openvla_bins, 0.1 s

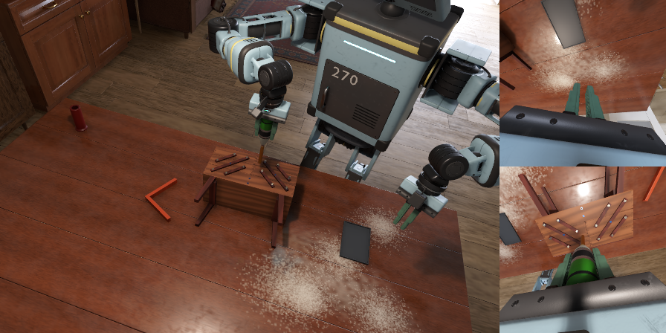R 47 -102 1081, -10 67 73, -95 -28 13, 37. L 418 154 967, -34 80 50, 68 57 -46, 12. Base. Camera 1019, 9 -68 -73

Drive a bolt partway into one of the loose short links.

131 130 128 128 128 128 0 128 128 128 128 128 128 28 128 128 128
